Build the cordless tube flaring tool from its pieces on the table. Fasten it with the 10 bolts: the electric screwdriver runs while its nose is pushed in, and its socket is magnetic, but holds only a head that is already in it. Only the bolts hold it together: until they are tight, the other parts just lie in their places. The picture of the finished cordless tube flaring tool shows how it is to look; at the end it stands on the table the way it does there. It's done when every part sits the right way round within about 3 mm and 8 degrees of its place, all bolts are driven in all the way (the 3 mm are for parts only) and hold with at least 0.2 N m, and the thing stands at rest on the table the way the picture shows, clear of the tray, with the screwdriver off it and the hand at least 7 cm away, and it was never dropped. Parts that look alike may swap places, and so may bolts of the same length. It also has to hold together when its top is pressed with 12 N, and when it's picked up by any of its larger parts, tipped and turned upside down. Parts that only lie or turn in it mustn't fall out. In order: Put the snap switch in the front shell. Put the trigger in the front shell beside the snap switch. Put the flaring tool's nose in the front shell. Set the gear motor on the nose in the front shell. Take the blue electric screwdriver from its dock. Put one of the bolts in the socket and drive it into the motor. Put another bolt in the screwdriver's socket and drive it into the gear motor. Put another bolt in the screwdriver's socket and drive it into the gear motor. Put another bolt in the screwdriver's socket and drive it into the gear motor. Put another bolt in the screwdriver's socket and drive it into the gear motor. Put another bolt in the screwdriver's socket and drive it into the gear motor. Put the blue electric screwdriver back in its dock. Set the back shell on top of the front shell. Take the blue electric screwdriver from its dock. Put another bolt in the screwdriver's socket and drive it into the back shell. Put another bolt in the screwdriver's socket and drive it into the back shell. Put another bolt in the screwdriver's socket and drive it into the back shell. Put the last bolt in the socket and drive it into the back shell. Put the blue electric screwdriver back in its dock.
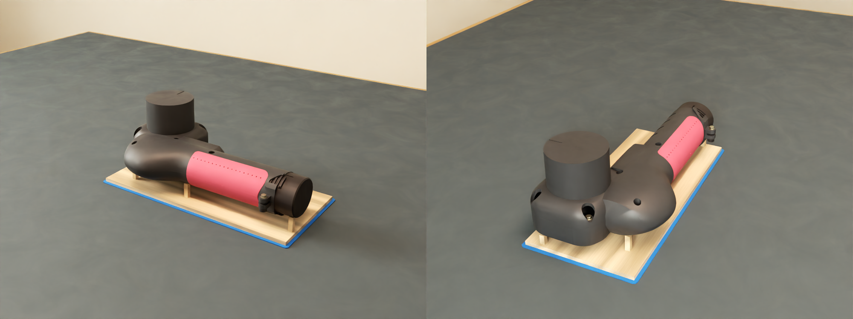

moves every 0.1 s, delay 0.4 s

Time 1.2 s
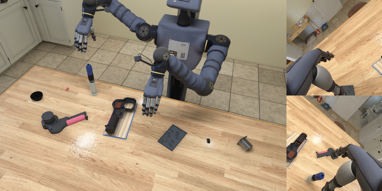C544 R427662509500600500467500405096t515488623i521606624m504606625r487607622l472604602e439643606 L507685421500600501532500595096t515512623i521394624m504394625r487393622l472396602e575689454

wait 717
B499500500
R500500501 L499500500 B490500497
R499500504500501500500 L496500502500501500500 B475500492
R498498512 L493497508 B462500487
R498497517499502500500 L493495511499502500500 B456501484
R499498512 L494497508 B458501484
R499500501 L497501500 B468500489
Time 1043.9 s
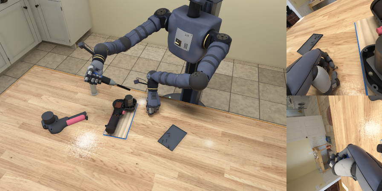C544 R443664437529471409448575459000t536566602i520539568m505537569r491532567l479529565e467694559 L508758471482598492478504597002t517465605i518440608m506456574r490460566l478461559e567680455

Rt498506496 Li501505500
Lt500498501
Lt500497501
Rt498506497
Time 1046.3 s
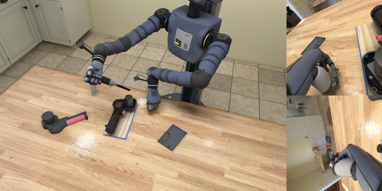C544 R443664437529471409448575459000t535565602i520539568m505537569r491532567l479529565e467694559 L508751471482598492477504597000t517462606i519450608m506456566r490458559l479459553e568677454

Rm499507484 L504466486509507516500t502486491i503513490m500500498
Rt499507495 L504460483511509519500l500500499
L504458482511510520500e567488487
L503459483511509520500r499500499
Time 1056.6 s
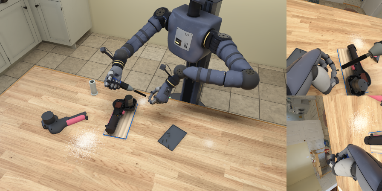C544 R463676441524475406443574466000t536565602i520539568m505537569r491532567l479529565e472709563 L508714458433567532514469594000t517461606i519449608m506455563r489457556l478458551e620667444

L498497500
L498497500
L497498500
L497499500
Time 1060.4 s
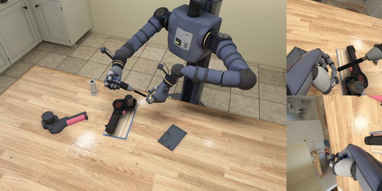C544 R463676441524475406443574465000t536565602i520539568m506537569r491532567l479529565e472709563 L505713458432566532511467594000t517461606i519450608m506455563r489457556l478458551e617667444

Lt500507501i499490499m500500502r500501502l500500501
Lt501504500i499492499m500501506r500500504l501502503
Lt501500500m500502507r500501503l501502505
Lt501499500m500501507r500501506l501501503
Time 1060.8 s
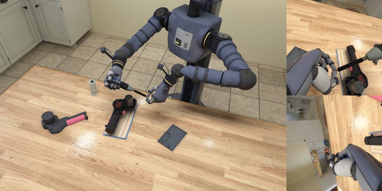C544 R463676441524475406443574465000t536565602i520539568m505537569r491532567l479529565e472709563 L505713458432566532511467594000t517464606i519447609m506455563r489457556l478458551e617667444

Lm500500505r500501504l500500502
Lm500499503r500499503l500500502
Lm500500502r500500502
Rm500507485 Lm500500502r500500502l500500502
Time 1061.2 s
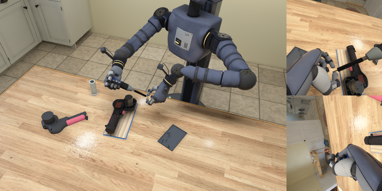C544 R463676441524475406443574466000t536565602i520539568m505537569r491532567l479529565e472709563 L505713458432566532511467594004t517467606i518439608m506457569r490458560l478460555e617667444

hold
Ll500500502
Lr500501501l501500501
hold
Ll501501501
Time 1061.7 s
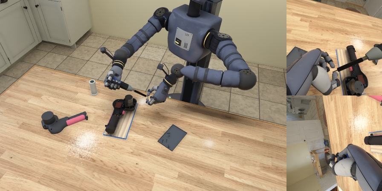C544 R463676441524475406443574466000t536565602i520539568m505537569r491532567l479529565e472709563 L505713458432566532511467594004t518467607i518439608m506457573r490459564l478460557e617667444

hold
Rt498507496
hold
hold
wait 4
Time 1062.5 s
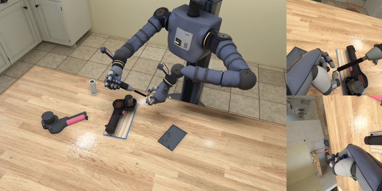C544 R463676441524475406443574466000t536565602i520539568m505537569r491532567l479529565e472709563 L505713458432566532511467594004t518467607i518439608m506457574r490460566l479461560e617667444

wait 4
Rm501507484
Rt498507495
hold
Ri499506486
hold
Rm500507484
hold
hold
Rt498506496
hold
hold
Ri500506486m499507484
hold
hold
Rt499505497
hold
hold
Rr500508479
hold
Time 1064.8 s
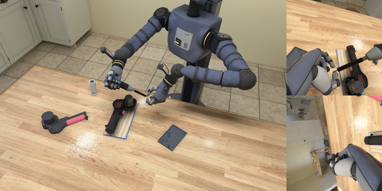C544 R463676441524475406443574466000t536566601i520539568m505537569r491532567l479529565e472709563 L505713458432566532511467594004t518467607i518439608m506457574r490460566l479461560e617667444

hold
Rm500507484
hold
hold
hold
hold
Rt498505497r499507479
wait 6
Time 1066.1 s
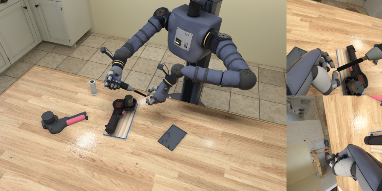C544 R463676441524475406443574466000t536565602i520539568m505537569r491532567l479529565e472709563 L505713458432566532511467594004t518467607i518439608m506457574r490460566l479461560e617667444

hold
hold
hold
hold
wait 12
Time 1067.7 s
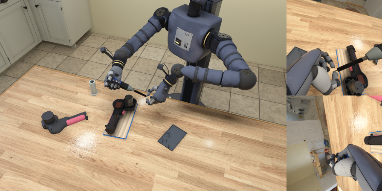C544 R463676441524475406443574466000t536565602i520539568m505537569r491532567l479529565e472709563 L505713458432566532511467594004t518467607i518439608m506457574r490460566l479461560e617667444

hold
Rr499507479
hold
Rm501507485
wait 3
Ri500506486
Rm500507484
hold
Rr498510482
hold
Rr499511484
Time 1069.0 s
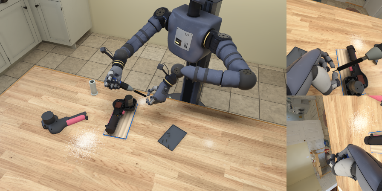C544 R463676441524475406443574466000t536565602i520539568m506537569r491529564l479529565e472709563 L505713458432566532511467594004t518467607i518439608m506457574r490460566l479461560e617667444

Rm499507484r499511484
Rr499511485
hold
Rr499511486
hold
Rr499512487
Rt498506497
R498497500m500507484 L503499500
R494494500501500501500r499512487 L508498498
R495492503501501505500 L513500495499505497500
R500493507501501511500 L515506491497513493500e516494502
R506496510502501518500r499512488e492499510 L515514485495520490500
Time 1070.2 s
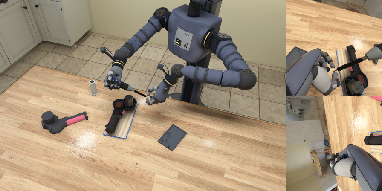C544 R463676441524475406443574466000t536565602i520539568m505537569r491529563l479529565e472709563 L505713458432566532511467594004t518467607i518439608m506457574r490460566l479461560e617667444

R511498512502502523500 L514522481494525488500e508497502
R515501512503503526500 L513526478493529489500
R517497512503503528500r499512488 L514526475492532492500
R519500513503502529500r499512489 L517530473491532495500
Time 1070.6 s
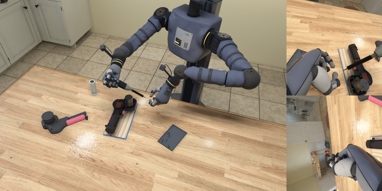C544 R462674442525478406436569466000t535565602i520539568m505537569r491529564l479529565e471707565 L509714456439570536518468593004t518467607i518439608m506457574r490460566l479461560e622666444

R519500514502502528500e495502512 L517530471490532499500
R517503513502502525500 L517529470488530502500
R514504511502502523500r499512489 L518527470485528505500
R510508508502501517500 L519525471483524507500
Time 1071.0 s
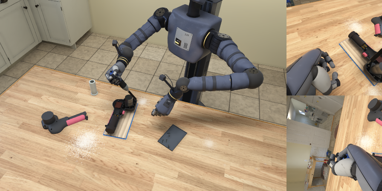C544 R469674448528493404411535471000t535565602i520539568m505537569r491529564l479529565e468709570 L518727445473583549555472579004t518467607i518439608m506457574r490460566l479461560e625668445

R505514505501501509500r498512490e500507508 L518523471483520507500
R502519502 L516520473484515505500
R500519500 L513516477485511504500
R500516500r499512490l499510484 L510512483488509504500
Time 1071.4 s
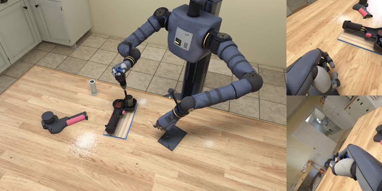C544 R475676453526505404403503474000t535565602i520539568m505537569r491530564l479529565e467711573 L525739433488590542582485555004t518467607i518439608m506457574r490460566l479461560e627673445

R500511500e501504504 L506509489492506503500
R501506500501500501500 L503506494496503501500
hold
hold
